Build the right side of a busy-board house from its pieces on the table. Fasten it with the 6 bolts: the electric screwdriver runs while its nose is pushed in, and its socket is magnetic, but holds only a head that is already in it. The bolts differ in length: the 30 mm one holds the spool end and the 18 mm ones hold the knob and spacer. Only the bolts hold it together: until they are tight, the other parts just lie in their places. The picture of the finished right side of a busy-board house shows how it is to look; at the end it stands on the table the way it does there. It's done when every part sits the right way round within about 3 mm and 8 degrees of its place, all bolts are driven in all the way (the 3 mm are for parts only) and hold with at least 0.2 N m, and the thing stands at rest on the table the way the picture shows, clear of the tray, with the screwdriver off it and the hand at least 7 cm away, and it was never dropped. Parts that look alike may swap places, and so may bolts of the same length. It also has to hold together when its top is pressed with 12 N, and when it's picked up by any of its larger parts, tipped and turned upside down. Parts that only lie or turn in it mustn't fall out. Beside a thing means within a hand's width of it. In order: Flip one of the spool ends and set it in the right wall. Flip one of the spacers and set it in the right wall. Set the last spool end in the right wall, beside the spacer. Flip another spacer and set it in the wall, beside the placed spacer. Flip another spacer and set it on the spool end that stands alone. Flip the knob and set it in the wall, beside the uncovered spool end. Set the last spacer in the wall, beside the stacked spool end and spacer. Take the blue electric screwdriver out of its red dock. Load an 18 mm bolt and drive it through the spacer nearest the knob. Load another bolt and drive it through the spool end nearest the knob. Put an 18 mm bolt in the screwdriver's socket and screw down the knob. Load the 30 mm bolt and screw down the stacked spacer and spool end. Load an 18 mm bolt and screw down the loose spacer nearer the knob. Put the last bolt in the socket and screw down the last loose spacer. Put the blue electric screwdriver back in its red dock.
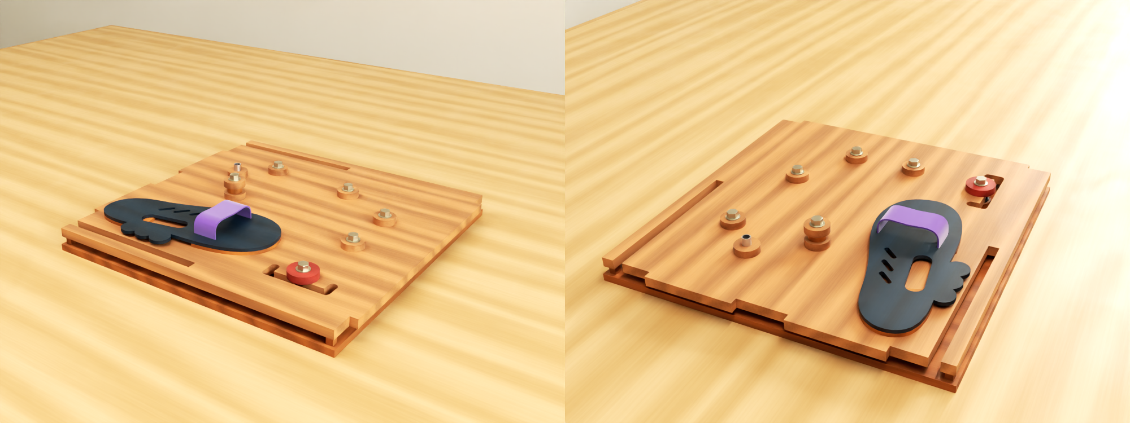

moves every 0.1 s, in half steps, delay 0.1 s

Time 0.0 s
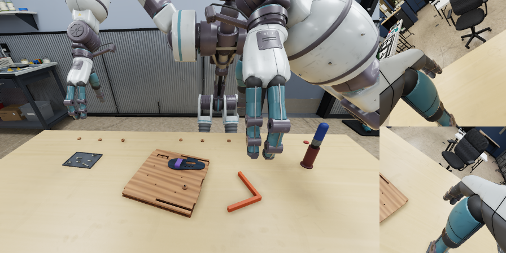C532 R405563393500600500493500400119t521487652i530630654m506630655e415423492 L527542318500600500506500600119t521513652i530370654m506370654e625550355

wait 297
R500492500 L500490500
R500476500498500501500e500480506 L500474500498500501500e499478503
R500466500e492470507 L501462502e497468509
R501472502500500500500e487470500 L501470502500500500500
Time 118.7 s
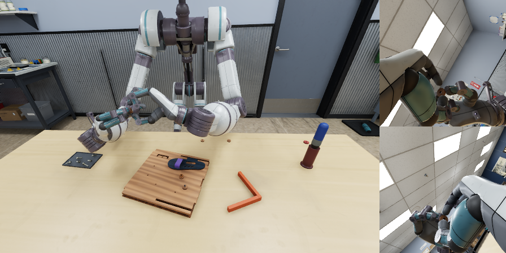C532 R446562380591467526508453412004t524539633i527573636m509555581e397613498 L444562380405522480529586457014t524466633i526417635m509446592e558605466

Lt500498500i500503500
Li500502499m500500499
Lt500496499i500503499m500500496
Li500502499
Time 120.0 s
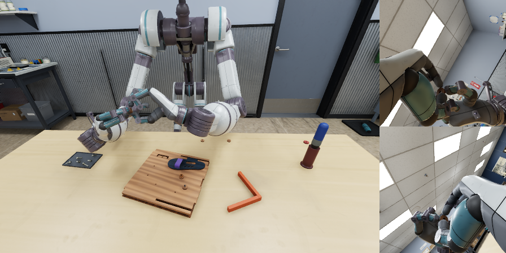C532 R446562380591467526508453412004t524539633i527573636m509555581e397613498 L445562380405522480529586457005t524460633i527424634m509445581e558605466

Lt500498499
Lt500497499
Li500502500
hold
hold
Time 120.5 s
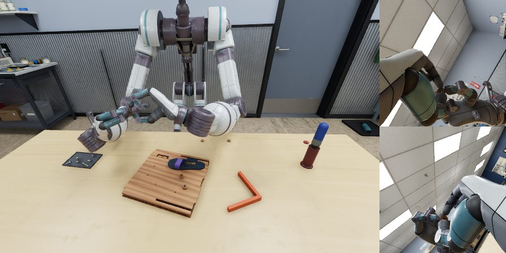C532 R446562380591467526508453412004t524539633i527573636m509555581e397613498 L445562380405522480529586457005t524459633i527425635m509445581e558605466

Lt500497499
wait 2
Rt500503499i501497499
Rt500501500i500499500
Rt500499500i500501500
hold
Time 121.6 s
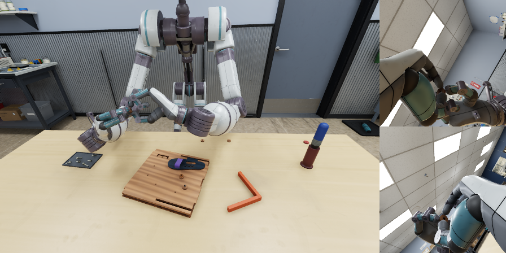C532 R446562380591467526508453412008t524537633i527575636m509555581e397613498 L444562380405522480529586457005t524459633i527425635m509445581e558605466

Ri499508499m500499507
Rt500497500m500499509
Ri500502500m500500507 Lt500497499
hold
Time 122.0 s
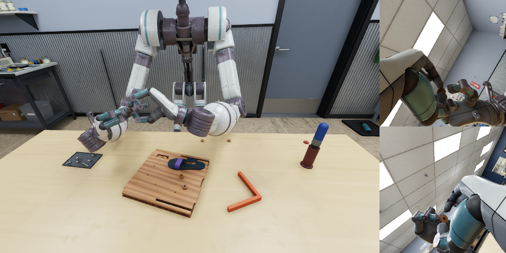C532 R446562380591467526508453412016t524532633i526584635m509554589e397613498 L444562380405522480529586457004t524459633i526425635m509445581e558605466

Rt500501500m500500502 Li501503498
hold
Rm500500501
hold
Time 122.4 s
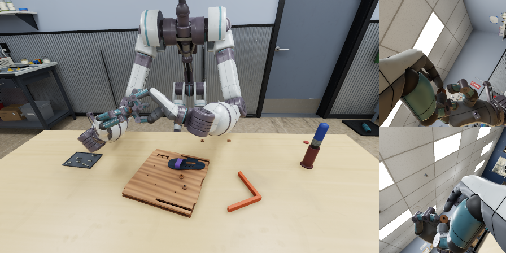C532 R446562380591467526508453412016t524533633i526584635m509554592e397613498 L444562380405522480529586457004t524459633i527425635m509445581e558605466

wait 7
Li500503499
hold
hold
hold
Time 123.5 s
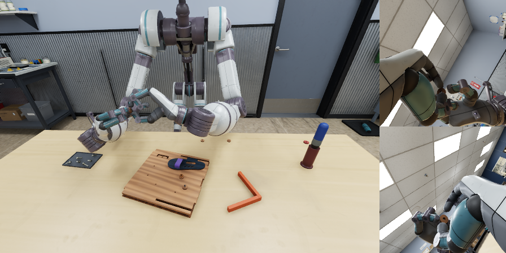C532 R446562380591467526508453412016t524533633i526584635m509554593e397613498 L444562380405522480529586457004t524459633i527425635m509445581e558605466

hold
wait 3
R492502499 L508498501e510498499
R477508494 L522496504
R459516491500500502500 L530502504502500496500
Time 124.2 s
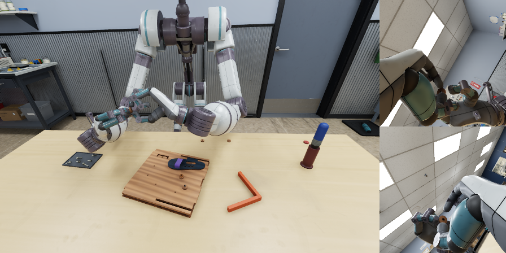C532 R444563379591467526508453412016t524533633i526584635m509554593e397613498 L447562380405523480529585457004t524459633i527425635m509445581e560605466

R439526494497500508500 L524518500505498486500
R432530507493500517500 L512530495508496475500
R442530524490498525500 L501538492510496469500e554466476
R453530538488498531500 L499542490510496467500
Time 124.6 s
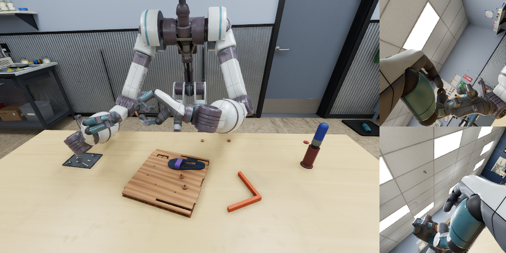C532 R431570381594478527513450414016t524533633i526584635m509554593e388609498 L450569379410539479544582463004t524459633i527425635m509445581e570601464

R457528539488498533500e429472523 L501544492510496467500
R457526539488496535500 L499546492512496467500
R455526539486496535500 L499544490512496467500
R453528540486498533500 L499546488510496467500
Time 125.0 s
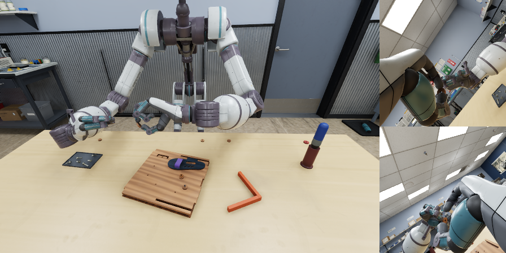C532 R422577390595505530528448419016t524533633i526584635m509554593e374603503 L450579377423561481564571471004t524459633i527425635m509445581e578593458

R455526541488498533500 L501544488510496467500
R455524541488496533500 L499544490510496467500
R455526541486496533500 L499544490512494467500e511452463
R455528541486498533500 L497546488512494467500
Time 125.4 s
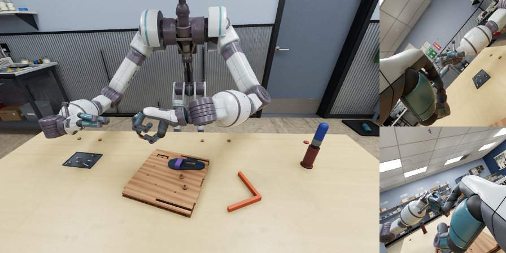C532 R412584399591530530542449425016t524533633i526584635m509554593e362598510 L451591375441579484580556478004t524459633i527425635m509445581e581584451

R455528539488498533500 L497546488510496467500
R459528539488496533500 L495548488510496467500
R461526541486496533500e451464538 L497546486510494467500
R461528541488498533500 L497546488510494465500
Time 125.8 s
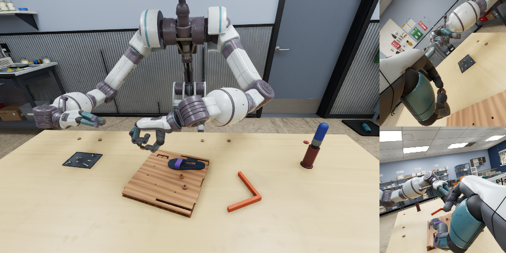C532 R402591408580554527555454430016t524533633i526584635m509554593e352591519 L451602372462592489592536485004t524459633i527425635m509445581e578576444

R459528539488498533500 L497548488510496465500
R459530539488498533500 L495546486510496467500
R461530541488496533500 L495548486512494467500
R463530541488496533500 L495552488510496469500e458470471
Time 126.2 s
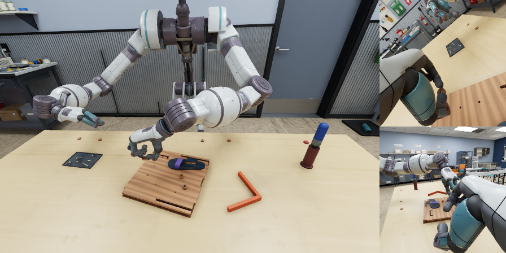C532 R393599416563574522566463435016t524533633i526584635m509554593e344584529 L451613370487599496599513491004t524459633i527425635m509445581e570569437

R461530541486498533500 L497558490506496475500
R461530541486498533500 L500558494505498484500
R461528541488498533500 L500548500
R461528541488498533500 L498530502
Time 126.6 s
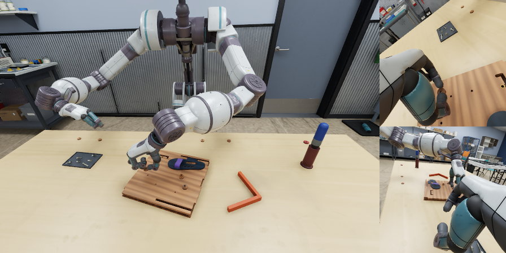C532 R383606425542589515575475439016t524533633i526584635m509554593e337576540 L451625369500600501600500492004t524459633i527425635m509445581e563568434

R461530543488498533500 L500514500
R459532543488498533500
R459532543488498531500
R461536543488496531500
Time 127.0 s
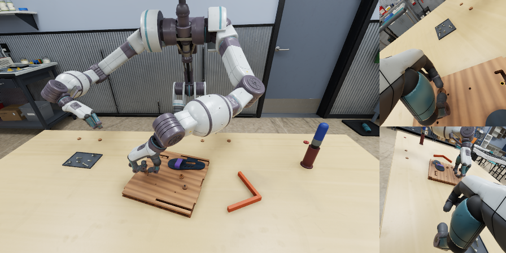C532 R373613434519598507580488442016t524533633i526584635m509554593e332569553 L451626369499600500600501492004t524459633i527425635m509445581e563569435

R461542541488496533500
R470556534490498527500
R483572521495500514500
R495572508498500506500
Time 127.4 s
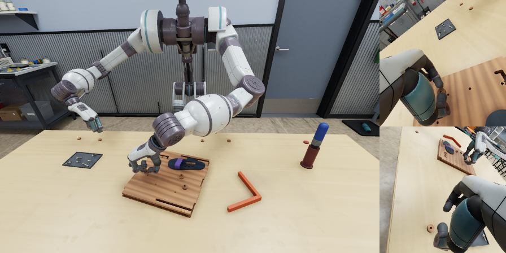C532 R366626441501600500583499444016t524533633i526584635m509554593e333567563 L452626369499600500600501492004t524459633i527425635m509445581e563569435

R500554502
R502532500
hold
R500502500
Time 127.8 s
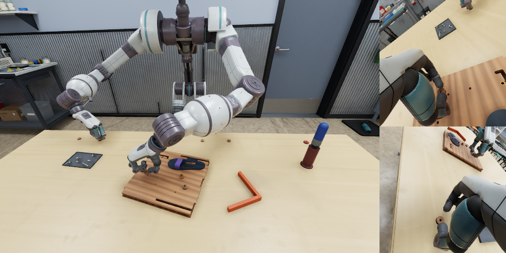C532 R366634441500600500583500444016t524533633i526584635m509554593e335570563 L451627368500600500600500492004t524459633i527425635m509445581e563569435

hold
hold
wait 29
L500502502
L500506504
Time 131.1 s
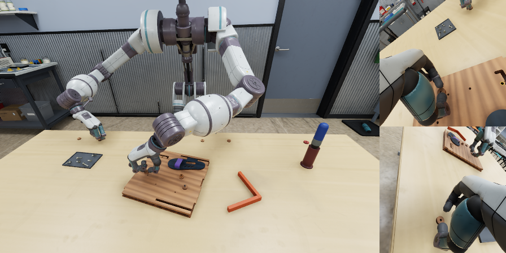C532 R366634441500600500583500444016t524533633i526584635m509554593e335570563 L451627369499600500600501492004t524459633i527425635m509445581e563569435

L500508504
L500510504
L500510504
L498512504
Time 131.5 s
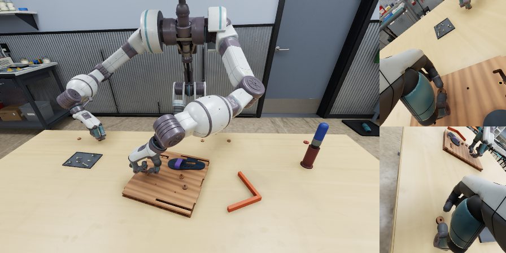C532 R366634441500600500583500444016t524533633i526584635m509554593e335570563 L451629370500600500600501492004t524459633i527425635m509445581e563570436

L498510502
L498510502
L500510500
L500508500
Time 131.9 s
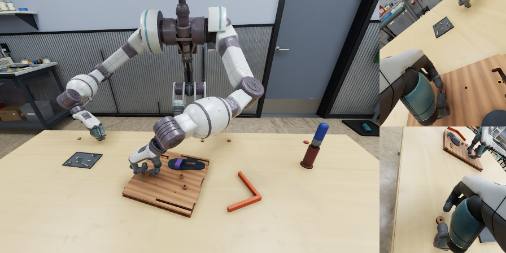C532 R366634441500600500583500444016t524533633i526584635m509554593e335570563 L451631370500600500600500492004t524459633i527425635m509445581e562571436

L500506500
L500504500
L500504500
L500502500
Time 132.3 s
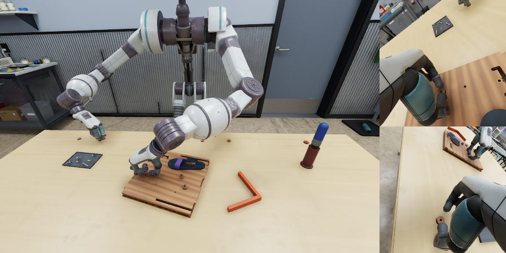C532 R366634441500600500583500444016t524533633i526584635m509554593e335570563 L451632370500600500600501492004t524459633i527425635m509445581e562572436

L500504500
hold
L500500500t501497500
Lt500497499
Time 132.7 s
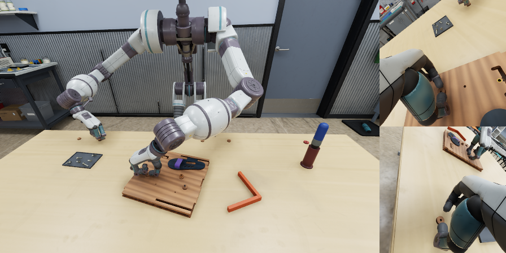C532 R366634441500600500583500444016t524533633i526584635m509554593e335570563 L451632370500600500600500492004t524459633i527425635m509445581e562572436

hold
Lt500496498
hold
hold
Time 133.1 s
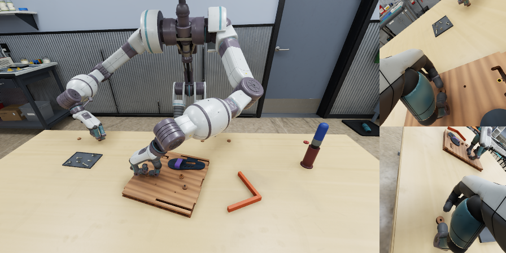C532 R366634441500600500583500444016t524533633i526584635m509554593e335570563 L451632370500600500600500492003t524458633i527425635m509445581e562572436

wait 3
Lt500498499i500502499
Lt500499500i500501500
Lt500501500i500499500
hold
Lt500502500i500498500
Lt500504500i499496500m500501504
Lt500507500i499494500m500500507
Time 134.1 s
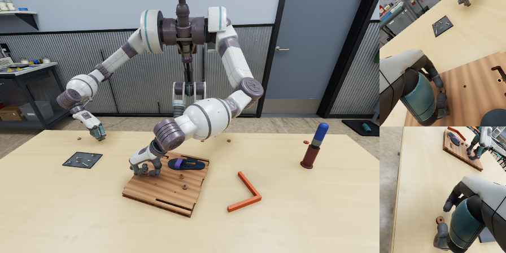C532 R366634441500600500583500444016t524533633i526584635m509554593e335570563 L451632370500600500600501492007t524460633i526422635m509445582e562572436

Lm500500508
Lm500500507
Li500499500
Lm500500503
